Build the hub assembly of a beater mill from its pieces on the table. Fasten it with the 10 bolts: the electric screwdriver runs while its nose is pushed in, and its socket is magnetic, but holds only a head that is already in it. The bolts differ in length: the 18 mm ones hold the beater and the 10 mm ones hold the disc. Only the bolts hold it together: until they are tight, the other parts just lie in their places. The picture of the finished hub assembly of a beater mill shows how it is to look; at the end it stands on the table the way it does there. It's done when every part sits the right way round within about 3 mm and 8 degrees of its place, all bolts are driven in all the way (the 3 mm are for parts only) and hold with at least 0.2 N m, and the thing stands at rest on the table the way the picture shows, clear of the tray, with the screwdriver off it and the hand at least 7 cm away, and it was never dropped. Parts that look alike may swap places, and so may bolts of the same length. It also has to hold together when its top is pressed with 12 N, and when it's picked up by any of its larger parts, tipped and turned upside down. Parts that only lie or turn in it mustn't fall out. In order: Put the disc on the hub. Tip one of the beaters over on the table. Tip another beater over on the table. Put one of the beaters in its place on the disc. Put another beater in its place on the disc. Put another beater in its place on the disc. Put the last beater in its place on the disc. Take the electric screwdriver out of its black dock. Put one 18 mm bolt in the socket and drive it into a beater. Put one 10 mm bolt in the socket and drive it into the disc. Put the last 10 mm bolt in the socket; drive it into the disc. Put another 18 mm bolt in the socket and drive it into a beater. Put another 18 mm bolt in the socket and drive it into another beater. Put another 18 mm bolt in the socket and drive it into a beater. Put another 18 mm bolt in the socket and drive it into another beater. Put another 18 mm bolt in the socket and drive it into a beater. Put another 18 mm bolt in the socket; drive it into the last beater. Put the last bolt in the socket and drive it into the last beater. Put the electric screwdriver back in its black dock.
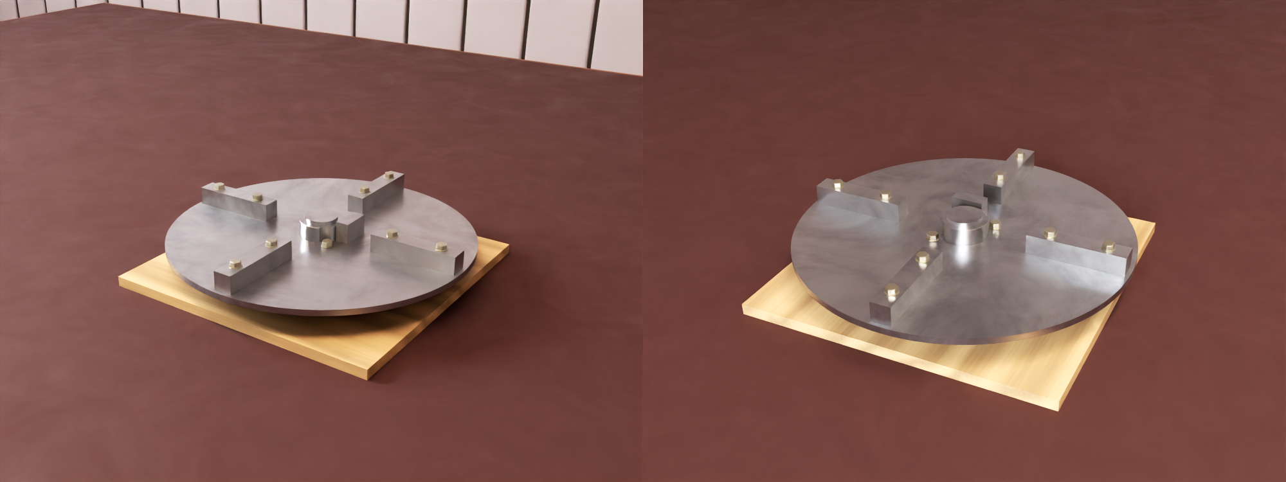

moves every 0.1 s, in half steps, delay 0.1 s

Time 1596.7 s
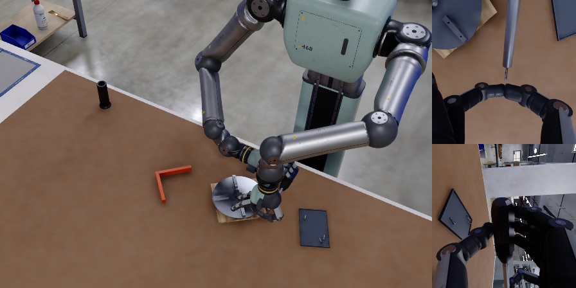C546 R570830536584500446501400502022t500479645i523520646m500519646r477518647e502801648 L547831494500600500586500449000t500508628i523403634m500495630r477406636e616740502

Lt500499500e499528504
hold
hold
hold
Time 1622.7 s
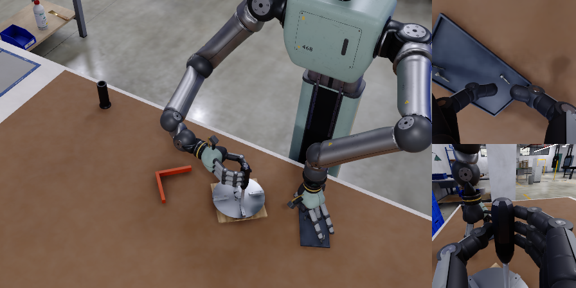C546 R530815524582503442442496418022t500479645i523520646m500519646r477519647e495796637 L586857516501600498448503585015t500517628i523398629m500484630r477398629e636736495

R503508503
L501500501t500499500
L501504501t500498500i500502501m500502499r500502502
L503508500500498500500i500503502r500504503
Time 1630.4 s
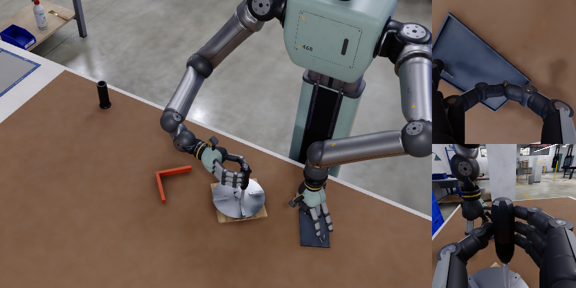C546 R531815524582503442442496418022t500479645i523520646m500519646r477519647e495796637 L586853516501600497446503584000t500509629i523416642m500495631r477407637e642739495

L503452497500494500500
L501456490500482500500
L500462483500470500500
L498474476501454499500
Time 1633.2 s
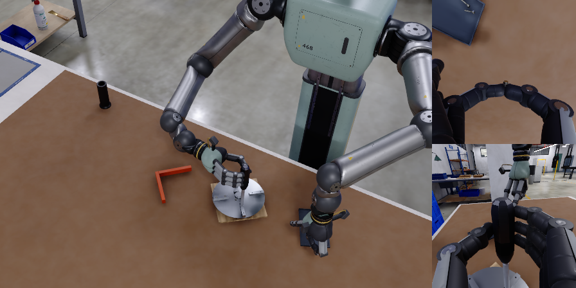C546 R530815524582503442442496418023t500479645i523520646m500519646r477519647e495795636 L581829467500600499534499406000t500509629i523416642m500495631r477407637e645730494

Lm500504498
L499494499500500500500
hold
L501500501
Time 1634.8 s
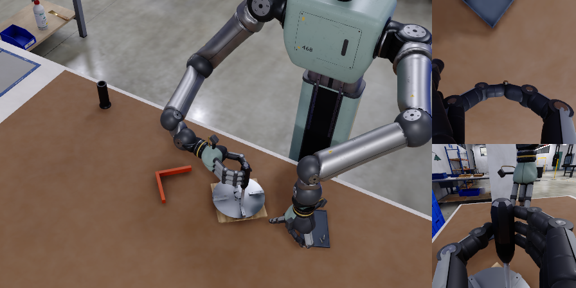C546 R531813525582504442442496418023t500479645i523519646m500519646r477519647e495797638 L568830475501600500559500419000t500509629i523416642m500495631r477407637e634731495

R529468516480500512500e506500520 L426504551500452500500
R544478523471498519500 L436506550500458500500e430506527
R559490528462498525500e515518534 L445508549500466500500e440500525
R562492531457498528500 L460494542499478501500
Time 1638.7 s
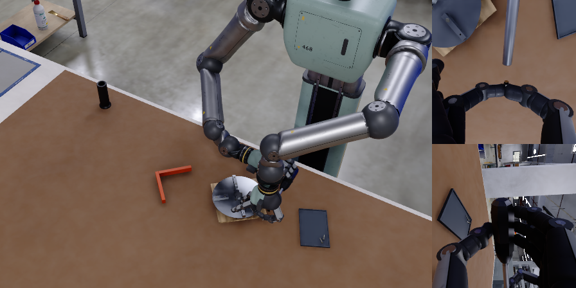C546 R570830536584500446501400502022t500478645i523519646m500519646r477518647e503802647 L546831493500600500586500449000t500508629i523416642m500496631r477407637e614731503

hold
hold
hold
hold
Rm500487496
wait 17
L504498504m500504497
L506500508
L509500511
L512498517
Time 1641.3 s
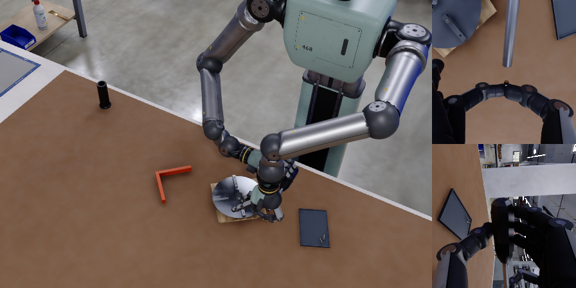C546 R570830536584500446501400502022t500478645i523520646m500519646r477518647e503802647 L547831494500600500586500449000t500508629i523416642m500496630r477407637e615731502

L512498520
L510498515
L507498513
L506498511
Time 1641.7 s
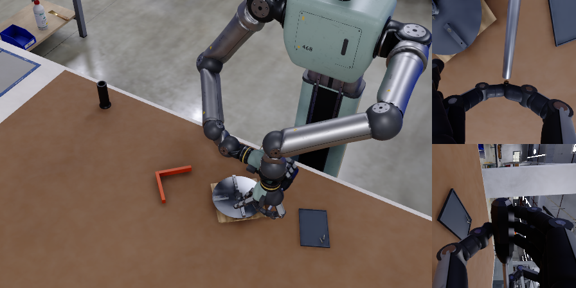C546 R570830536584500446501400502022t500478645i523520646m500519646r477518647e503802647 L549831497500600500586500449000t500508628i523416642m500496630r477407637e616731501

L506500508
L509498508
L507498510
L507498510
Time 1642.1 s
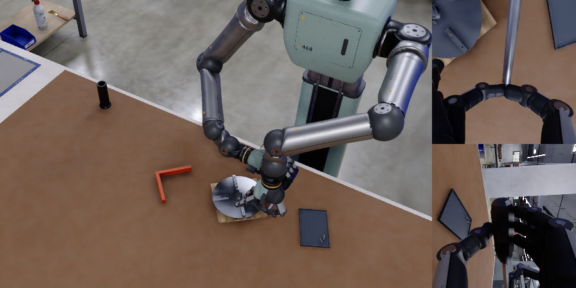C546 R570830536584500446501400502022t500478645i523519646m500519646r477518647e504802647 L550831499500600500586500449000t500508628i523416642m500496630r477407637e618731501

L509500511
L507500510
L506498508
hold
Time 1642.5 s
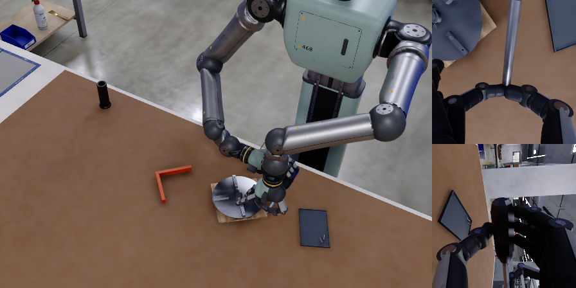C546 R571830537584500446501400502022t500478645i523519646m500519646r477518647e504802648 L550831500500600499586500449000t500508628i523416642m500496630r477407637e618731501

L506500506
Lt500498499
hold
hold
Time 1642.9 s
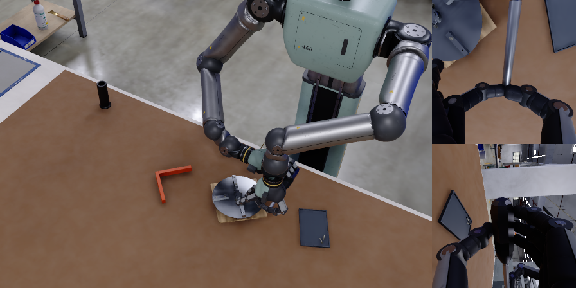C546 R571830537584500446501400502022t500478645i523519646m500519646r477518647e504802648 L550831500500600500586500449000t500508628i523416642m500496630r477407637e618731501

hold
L504500504
L503500503
L501498501
hold
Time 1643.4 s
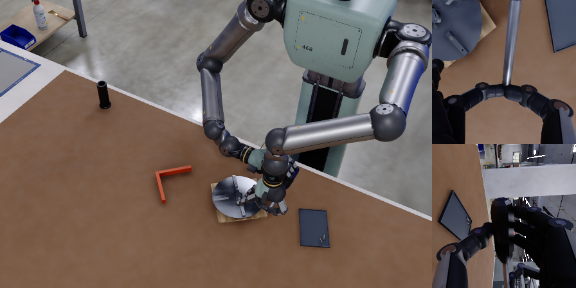C546 R571830537584500446501400502022t500478645i523519646m500519646r477518647e504802648 L550831500500600500586500449000t500508628i523416642m500496630r477407637e618731501

hold
L504500504
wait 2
Le511580503
hold
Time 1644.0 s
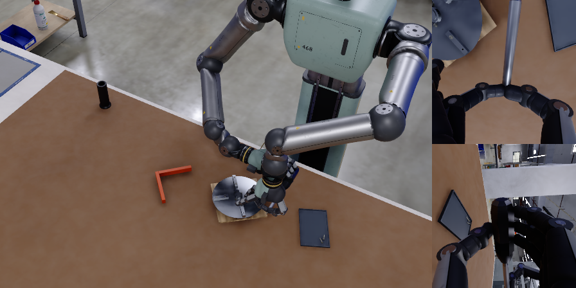C546 R570830537584500446501400502022t500478645i523519646m500519646r477518647e504802648 L549830500499600499586500449000t500508628i523416642m500496630r477407637e619737501

Li500499500m500504498
Rt500527487i500486495 L504498504499500499500i500498499r500499499
Li500497499m500503498
L504500504i500496498r500498498
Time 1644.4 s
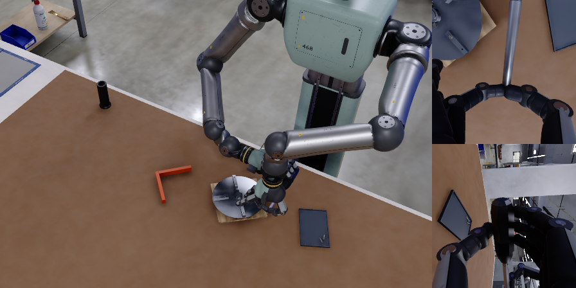C546 R571830537584500446501400502022t500478645i523519646m500519646r477518647e504801647 L550831500500600499586500450000t500508628i523415641m500496631r477408638e620741501

L504500501t500499500i500495497m500502499r500496497
L501500499i500496497
L497500494i500496497r500494495
L494500489i500497498
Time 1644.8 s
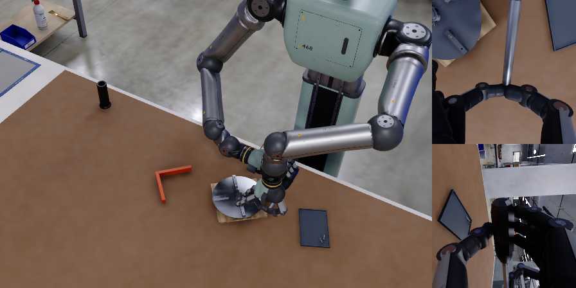C546 R570830536584500446501400502022t500479645i523520646m500519646r477518647e504801647 L550831499500600500586499449000t500508629i523410638m500496631r477407637e619741501

L493498485i500497498
L491498483r500495496
L491498483i500498499
L494498486
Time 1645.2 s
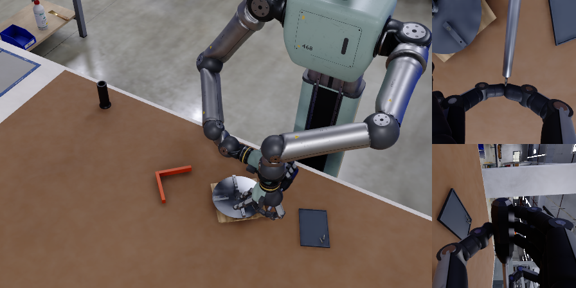C546 R570830536584500446501400502022t500479645i523520646m500519646r477518647e504801647 L548831496501600500586499450000t500508629i523407636m500495631r477407637e617741502

L497498492
L498498496
hold
hold
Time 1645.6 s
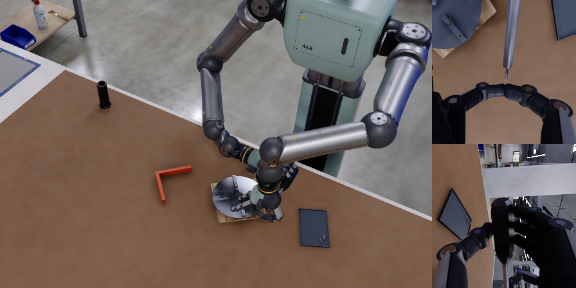C546 R570830536584500446501400502022t500479645i523520646m500519646r477518647e504801647 L546831494501600500586499449000t500508629i523406636m500496631r477405636e615740503

Li500499500
Le500526503
hold
Li500499499
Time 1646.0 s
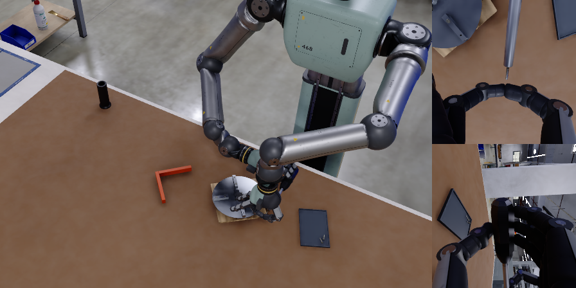C546 R570830536584500446501400502022t500479645i523520646m500519646r477518647e503802648 L547831494500600500586499450000t500508629i523404635m500496631r477405636e616744503

Li500497498
hold
L503498503i500500499
Li500501500
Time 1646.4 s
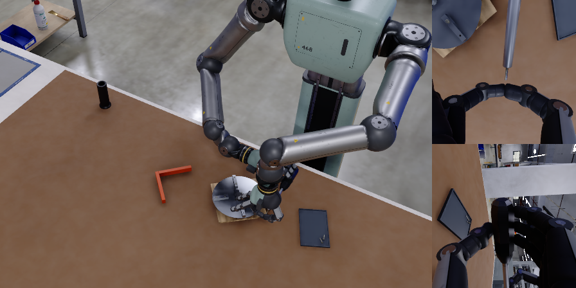C546 R570830536584500446501400502022t500479645i523520646m500519646r477518647e503802648 L546831494500600499586499450000t500508629i523403634m500496631r477405636e616744503

Li500501501
Li500501501
hold
Li500501501
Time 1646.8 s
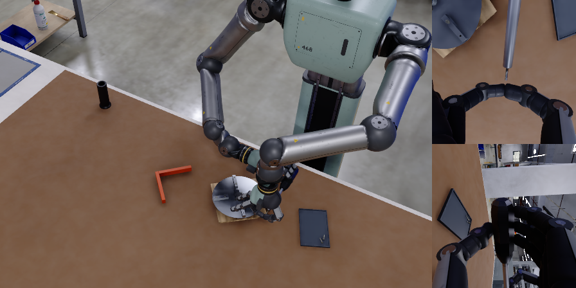C546 R570830536584500446501400502022t500479645i523520646m500519646r477518647e503802648 L546831494500600499586499449000t500508629i523404635m500496631r477405636e616744503

Li500501500
hold
Li500499499
Li500499500
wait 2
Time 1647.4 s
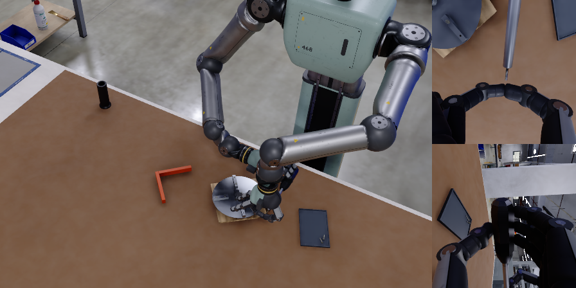C546 R570830536584500446501400502022t500479645i523520646m500519646r477518647e503802648 L546831494500600499586499449000t500508629i523403634m500496631r477405636e616744503

Li500498499
hold
hold
hold
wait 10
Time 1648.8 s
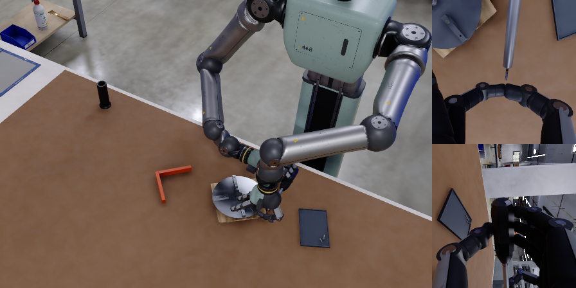C546 R570830536584500446501400502022t500479645i523520646m500519646r477518647e503802648 L546831494500600499586499449000t500508629i523404635m500496631r477405635e616744503

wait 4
R501496501 Li500498498r500496497
R500492503504500498500 L506492497t500501499i500497497m500500499
R497484503511500494500 L511486491t500504500i500496497m500494500e504484496
R492472503521500487500 L522476483t500507500i500494494m500491500r500496496e514466488
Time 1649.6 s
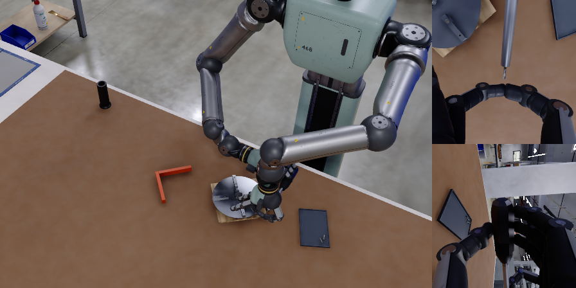C546 R570829536584500446500400500022t500479645i523520646m500519646r477518647e503802648 L547830493500600499586499450000t500509629i523405635m500496630r477402634e616743503

R485460505531502479500 L535468472m500491500r500496496e526454481
R477450503538502472500 L553470462i500493494e542446476
R473444499542502471500 L570478459i500495496m500497500e553442476
R467440494543502469500t500528487e496492502 L577488457501502501500i500497498e559446479
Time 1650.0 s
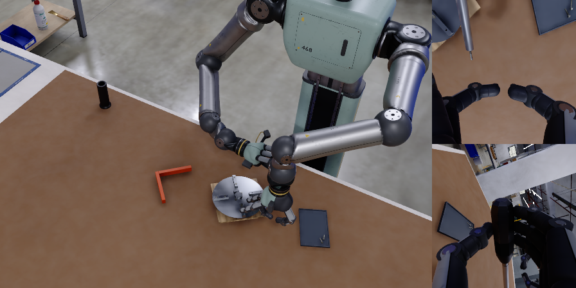C546 R565820537584500445484404475022t500479645i523520646m500519646r477518647e503802651 L556825487501600499586499449010t500515629i523401632m500487630r477402633e622734499

R460448490546502469500 L578500459501508501500t500501500i500498498e556458485
R456452483546502469500e490504488 L569506469501522499500t500502500m500498500
R453454474543502469500 L553506482500536500500i500498498e538484492
R453468471545502468500e488510469 L541514498500552500500
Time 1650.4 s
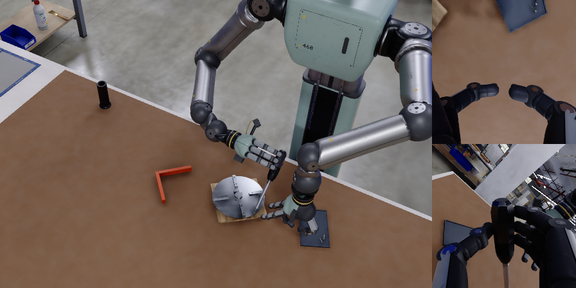C546 R555809533583501444461428442022t500479645i523520646m500519646r477518647e501800649 L572826479500600500577500436013t500516629i523400631m500485630r477402633e638725495

R450468466543502469500 L526504505500566500500i500497497
R447480463546502469500 L523510514500574500500e508488500
R443480462545504471500 L517506514501574501500
R443490462545504471500 L522510515500574500500
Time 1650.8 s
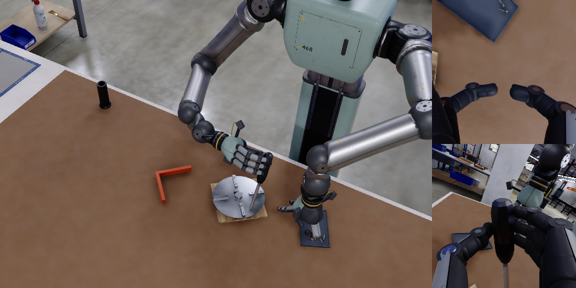C546 R545804525582502443449457426022t500479645i523520646m500519646r477518647e499799643 L576827480500600500542500409015t500517628i523399631m500485630r477402633e641722494

R443496462542502471500 L523512514500576500500
R454504467533502477500 L520510514500576500500
R467510477527502484500 L520510517503576500500e501486501
R483510489514500491500 L520508517503576500500
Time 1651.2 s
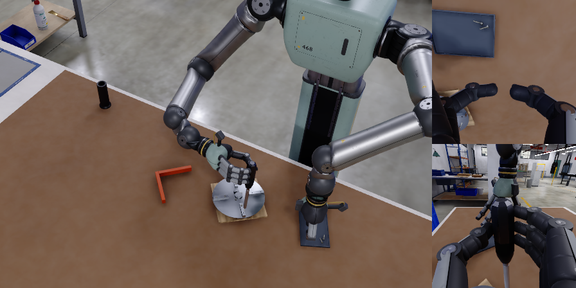C546 R533805517581503442442490419022t500479645i523520646m500519646r477518647e496797633 L580830483500600500486500401015t500517628i523400631m500484630r477402633e643720494

R493506496506500497500 L520508517500578500500
R500504500 L522508515500576500500e507500498
L523510516500576500500
L523510516500574500500e510506498
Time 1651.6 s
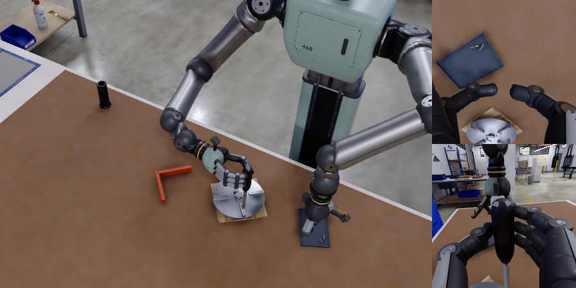C546 R531807516581503442442496418022t500479645i523520646m500519646r477518647e495795630 L585833487501600501429501429015t500517628i523400631m500484630r477402633e645717494

L522510515500576500500e514516497
Re500504497 L522510515501576499500
L522510515500576500500e513512498
L520510517500576500500
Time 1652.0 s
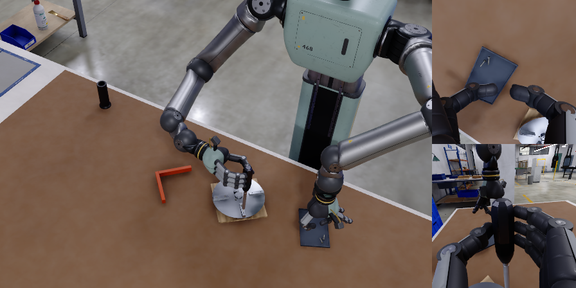C546 R532807516581504442442496418022t500479645i523520646m500519646r477518647e495796630 L589835490502600500402502479015t500517628i523400631m500484630r477402633e649719494

R501494501500500500500 L520510517500576500500e513510498
L522510515500576500500e516518498
L523510514500576500500e523526497
Re501498496 L522508515499576499500
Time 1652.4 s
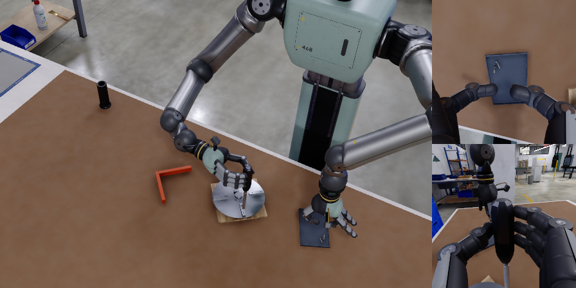C546 R531807516581504442442496418022t500479645i523520646m500519646r477518647e495795630 L593838493502600499406502535015t500517628i523400631m500484630r477402633e653722493

R503498503 L523512516499576499500e518522498
Ri500486496e500508497 L522512515500572500500
L519512512500564500500
L516524512500550500500
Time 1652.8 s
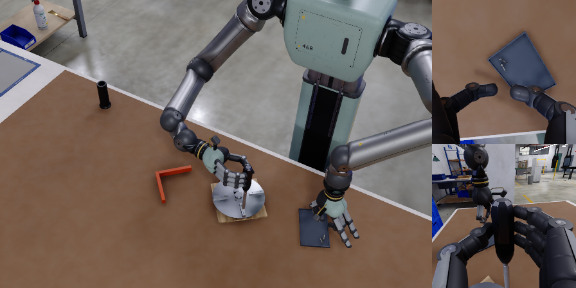C546 R532807516581504442442496418022t500479645i523520646m500519646r477518647e495795630 L597840495502600498433503574015t500517629i523400631m500484630r477402633e656725493

Ri500485495 L509532511500536500500
L504546507500520500500
L504554501
R501498501 L504552501
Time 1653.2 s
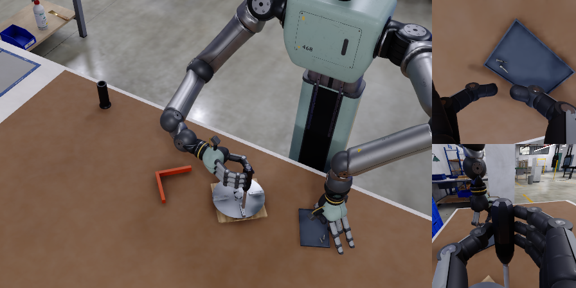C546 R531807516581504442442496418022t500479645i523520647m500519646r477518647e495796630 L599850497502600498452503588015t500517629i523400631m500484630r477402633e655731493

L501544501
L501530501
L501518501
L501508501
